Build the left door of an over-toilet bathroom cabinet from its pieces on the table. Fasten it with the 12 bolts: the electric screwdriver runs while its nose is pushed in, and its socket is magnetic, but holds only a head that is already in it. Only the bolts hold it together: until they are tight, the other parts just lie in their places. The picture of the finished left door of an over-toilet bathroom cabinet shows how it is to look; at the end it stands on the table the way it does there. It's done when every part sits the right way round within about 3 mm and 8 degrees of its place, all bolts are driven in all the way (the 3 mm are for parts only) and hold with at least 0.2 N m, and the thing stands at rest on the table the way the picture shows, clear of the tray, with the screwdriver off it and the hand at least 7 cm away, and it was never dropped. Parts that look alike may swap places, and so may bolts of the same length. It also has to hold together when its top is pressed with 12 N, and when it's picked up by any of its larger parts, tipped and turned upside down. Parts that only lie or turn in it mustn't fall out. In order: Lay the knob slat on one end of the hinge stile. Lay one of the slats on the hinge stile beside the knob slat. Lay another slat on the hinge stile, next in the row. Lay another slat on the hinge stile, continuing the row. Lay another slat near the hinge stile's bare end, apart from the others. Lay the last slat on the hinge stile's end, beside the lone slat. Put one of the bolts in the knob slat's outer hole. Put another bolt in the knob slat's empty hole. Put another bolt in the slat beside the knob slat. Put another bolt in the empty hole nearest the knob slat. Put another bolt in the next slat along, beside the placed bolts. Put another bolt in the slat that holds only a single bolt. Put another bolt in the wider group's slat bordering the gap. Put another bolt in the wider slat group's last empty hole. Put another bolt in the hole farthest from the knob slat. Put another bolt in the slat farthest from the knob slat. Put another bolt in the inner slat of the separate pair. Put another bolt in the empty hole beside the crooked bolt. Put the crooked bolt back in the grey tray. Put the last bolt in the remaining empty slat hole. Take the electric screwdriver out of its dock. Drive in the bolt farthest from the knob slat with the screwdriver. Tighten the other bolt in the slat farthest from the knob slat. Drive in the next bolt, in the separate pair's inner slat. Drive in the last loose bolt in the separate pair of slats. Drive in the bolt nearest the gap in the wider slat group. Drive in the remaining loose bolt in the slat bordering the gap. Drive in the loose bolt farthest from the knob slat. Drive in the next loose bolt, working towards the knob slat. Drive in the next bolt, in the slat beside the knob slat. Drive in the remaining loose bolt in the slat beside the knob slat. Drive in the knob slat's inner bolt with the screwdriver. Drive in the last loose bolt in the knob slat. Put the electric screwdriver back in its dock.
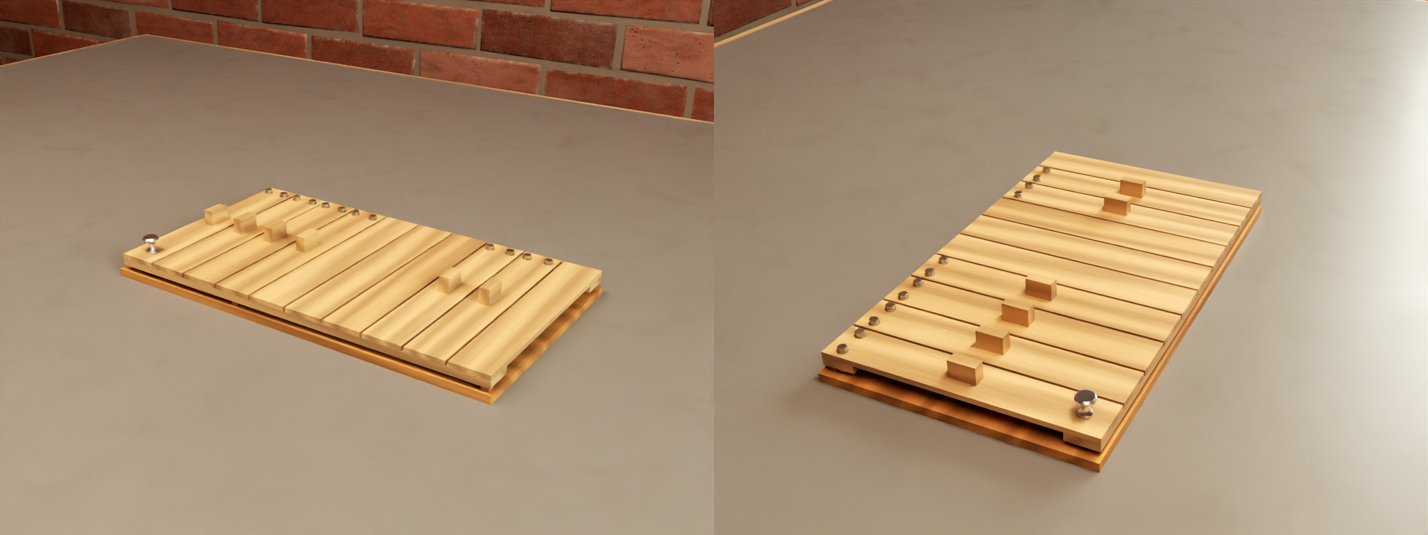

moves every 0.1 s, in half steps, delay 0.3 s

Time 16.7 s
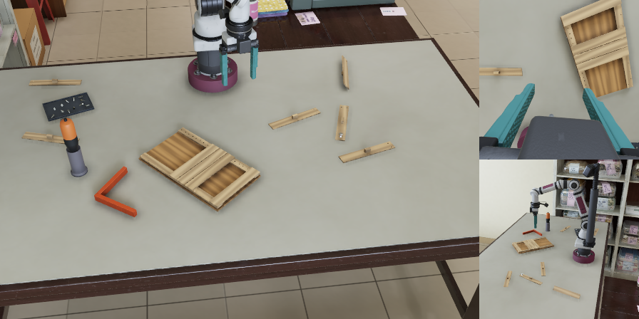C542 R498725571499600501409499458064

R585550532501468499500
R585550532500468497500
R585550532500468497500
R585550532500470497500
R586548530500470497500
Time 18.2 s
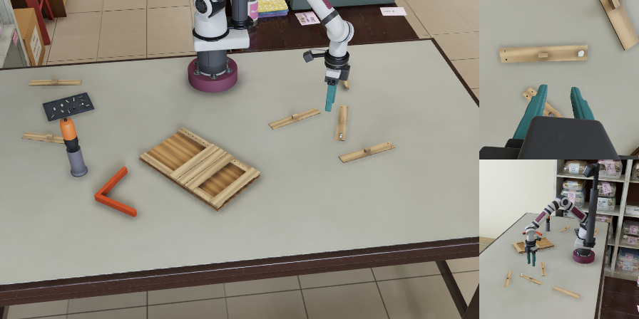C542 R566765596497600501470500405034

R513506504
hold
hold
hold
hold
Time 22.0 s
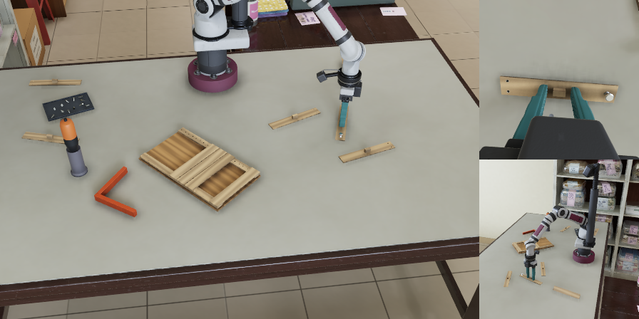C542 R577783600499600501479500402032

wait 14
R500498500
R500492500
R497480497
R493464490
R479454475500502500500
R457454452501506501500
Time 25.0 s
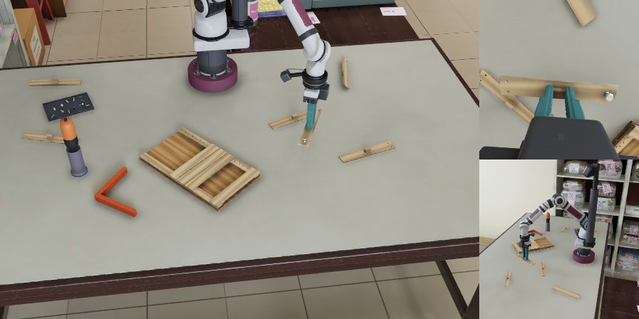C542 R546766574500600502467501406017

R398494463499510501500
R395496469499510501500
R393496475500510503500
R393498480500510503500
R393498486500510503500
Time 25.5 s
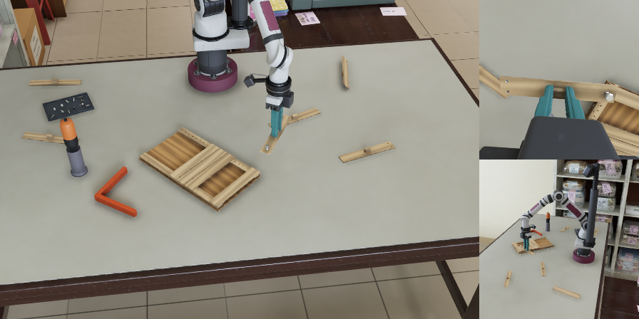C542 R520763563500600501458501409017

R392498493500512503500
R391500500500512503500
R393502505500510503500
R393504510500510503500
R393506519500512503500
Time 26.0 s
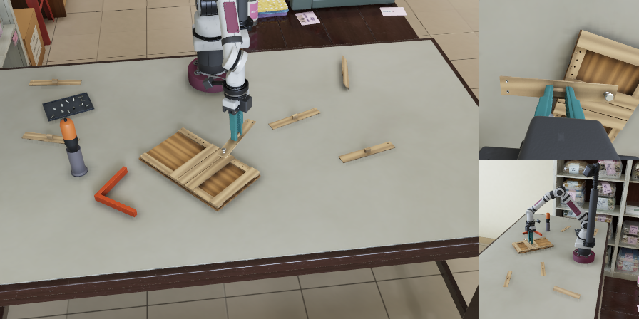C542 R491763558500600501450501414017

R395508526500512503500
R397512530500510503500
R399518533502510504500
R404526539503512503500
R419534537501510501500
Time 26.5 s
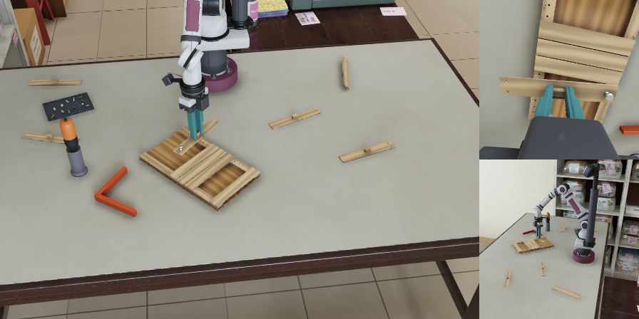C542 R463764562501600501441501419017

R446542526500506503500
R472540515
R489528506
R496516502
R500506500
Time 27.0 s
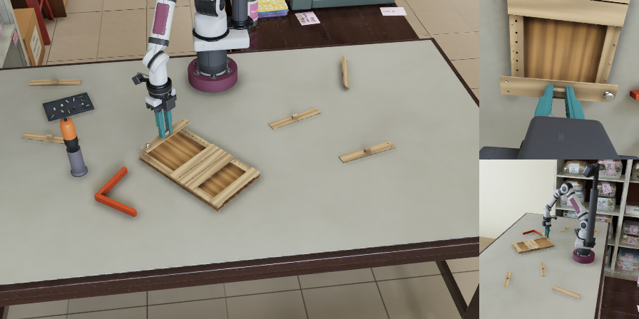C542 R441771571500600501434501424017

hold
hold
hold
hold
hold
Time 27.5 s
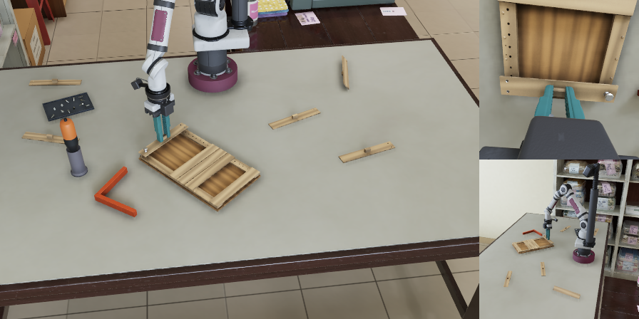C542 R440775572499600502434501425017

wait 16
R500502500
R500506500500502500500
R501508501
R501510501
R501510501
R500508500
R500506500
R500506500
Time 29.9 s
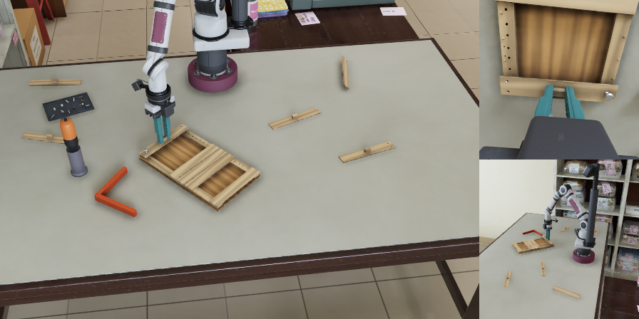C542 R440777572499600502434501425017

hold
R500502500
R501502501
R499504501
R499504501
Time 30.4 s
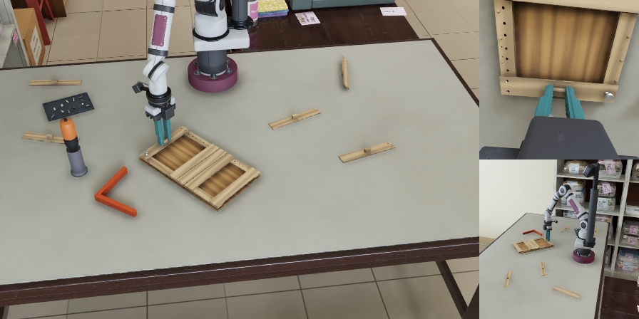C542 R440779572499600502434501425017

R500504500
R500504500500500500500
hold
hold
hold
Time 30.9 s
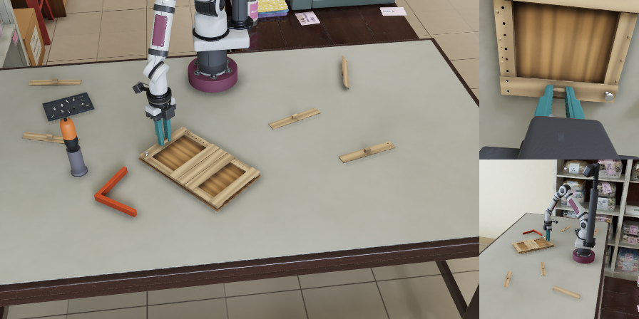C542 R440779572499600501434500425017

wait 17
R500502500
R500500500500500500515
R500500500500500500513
hold
hold
hold
hold
hold
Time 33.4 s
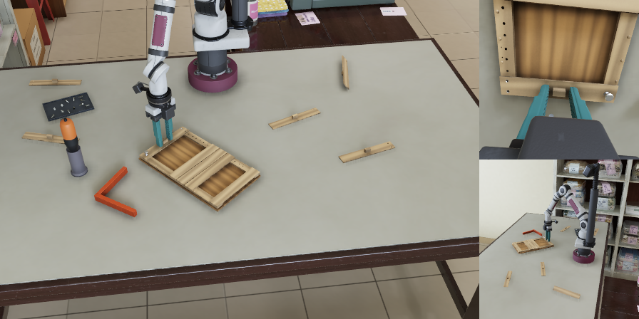C542 R440779572499600501434500425030

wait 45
R500496500
R500490500
R493474505500502500500
R485460511500504500500
R464458530500510500500
R440464551500518500504
R425474561503522500500
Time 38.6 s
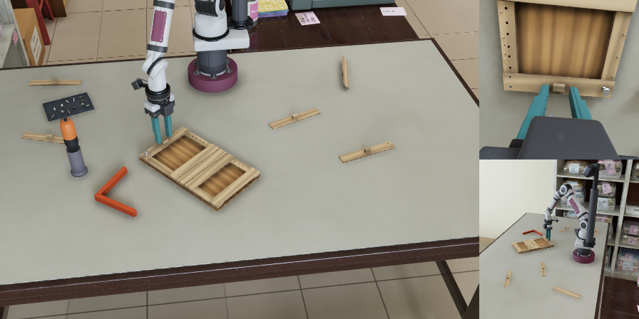C542 R439775573499600501433500426030

R418482566503524500500
R417488567501524501500
R417494567501526501500
R417496567503526503500
R417498567503526503500
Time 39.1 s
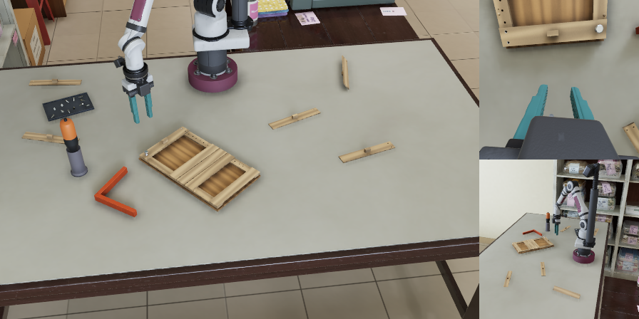C542 R422767587500600501421501439034

R417500567501524501500
R417504567501524501500
R417504567503524503500
R418504569503522503500
R417504570503520503500
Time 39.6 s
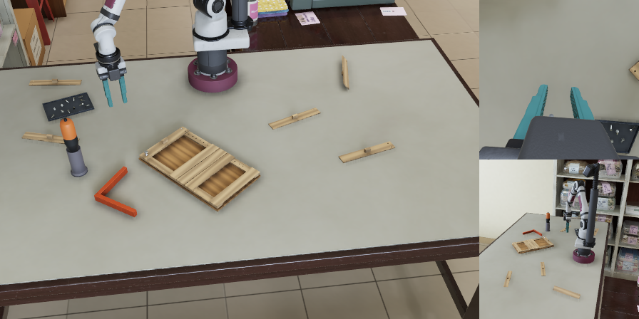C542 R400766605501600500409501459034

R417504570501520501500
R415504569501520501500
R417504567503518503500
R417506567503516503500
R414508567501514501500
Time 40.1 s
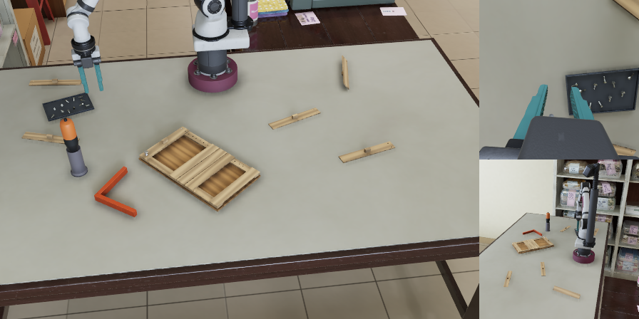C542 R378767623501600500403501477034

R414510567501512501500
R417510567502512504500
R419508567502512504500
R424508566501510501500
R434510557501506501500
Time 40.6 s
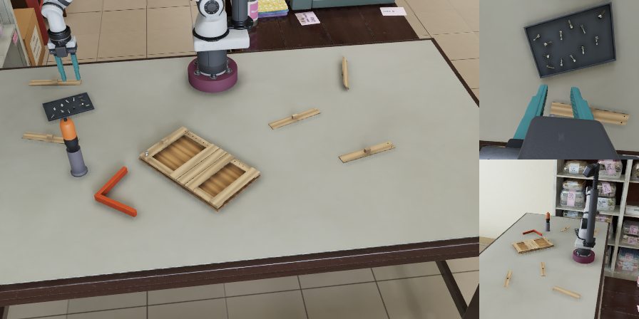C542 R356769641502600501400502491034

R447510543502504504500
R463506528502504504500
R478504515
R489504506
hold
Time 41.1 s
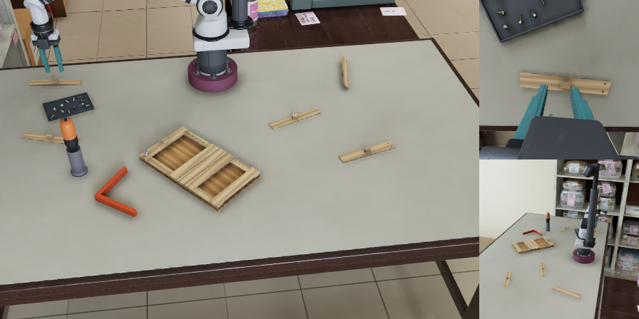C542 R339771655501600501400501498034

R499500501500500500500
hold
hold
hold
hold
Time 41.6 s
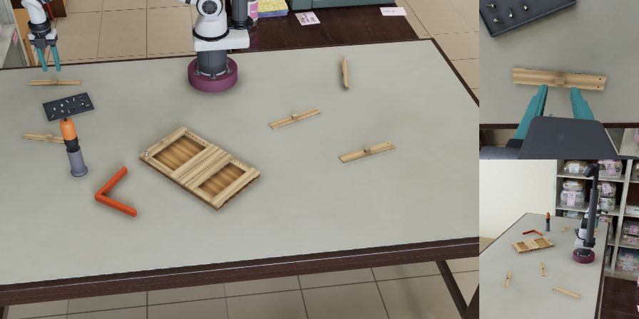C542 R337771657501600501400501498034

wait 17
R500506500
R499512499
R499524499
R499534499
R500540500
R501540499
R500528500
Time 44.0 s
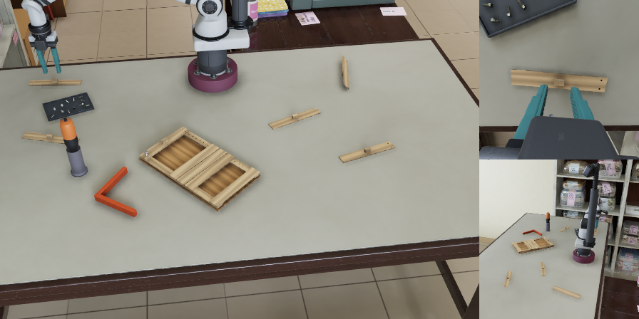C542 R337774657501600501400501498034

R499516499
R499508499
R500502500
hold
R500500500500500500466
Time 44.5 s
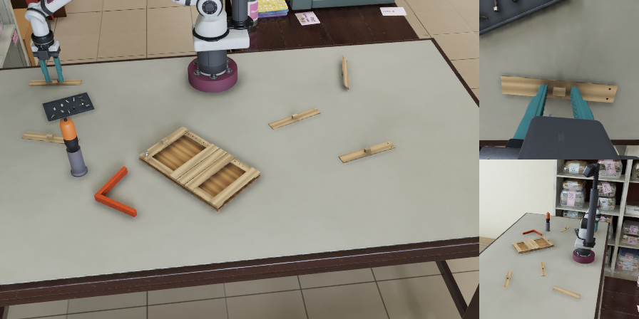C542 R337782656501600501400501498034

hold
hold
hold
hold
hold
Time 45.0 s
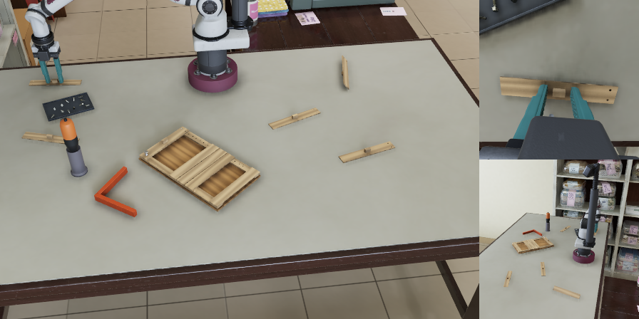C542 R337783656501600501400501498031

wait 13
R500498500
R500492500
R500480497
R504464490500504500500
R510454468500512500500
R520456437500524500500
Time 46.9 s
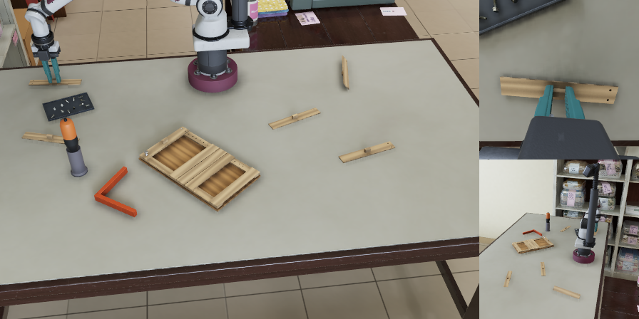C542 R337782656501600501400501498017

R530462417501534499500
R537470406500540497500
R541476405499542499500
R546480406499542499500
R553484407499542499500
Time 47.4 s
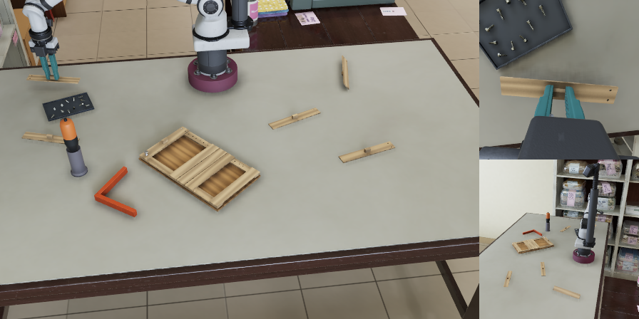C542 R341772645500600502401500515017

R557486408499542499500
R560488411499544499500
R564488412499544499500
R569490416497544497500
R572492419497546497500
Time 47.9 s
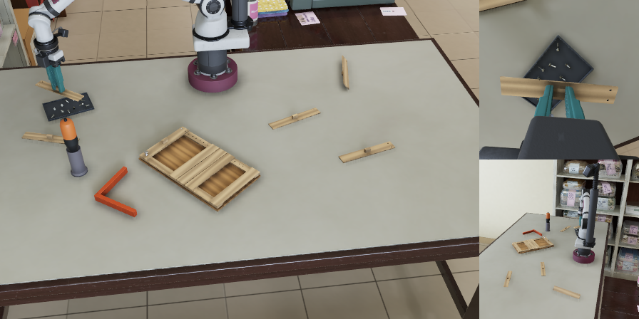C542 R353766620500600502414499551017

R575492425499546499500
R578494427499546499500
R582496431499546499500
R585496434499548499500
R589496438500548497500
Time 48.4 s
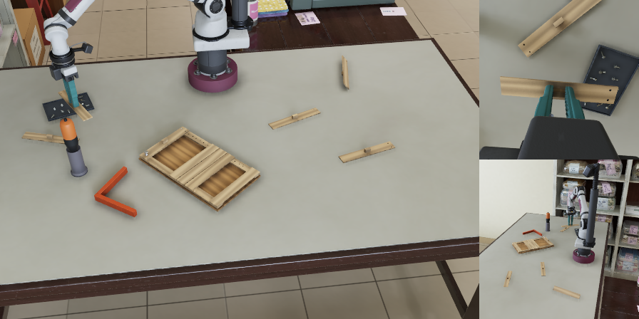C542 R372763598500600501442499582017

R590496444500548497500
R593500449497548497500
R599504455497550497500
R602504460499550499500
R600504465500550497500
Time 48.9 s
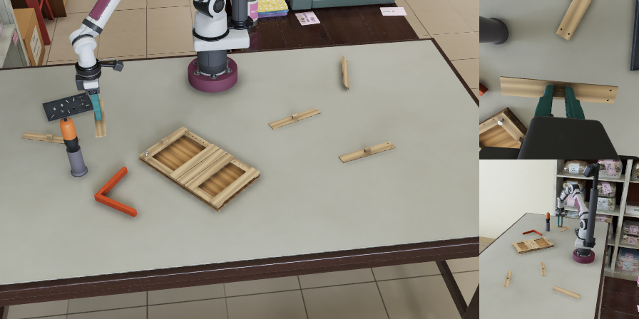C542 R395762581500600501482499598017

R602506469500552497500
R605512474500552497500
R604518481499552499500
R603526489499552499500
R587534493500544497500
